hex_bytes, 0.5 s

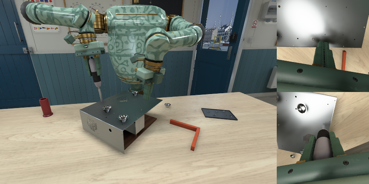R -188 115 547, 10 99 -7, -97 11 21, 31. L 32 203 490, -14 98 13, 73 1 68, 0. Base. Camera 364, 0 35 94, 100 1 0

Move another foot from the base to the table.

7F2808803800800800FFF7FB7FB7FB800800800F45800800800
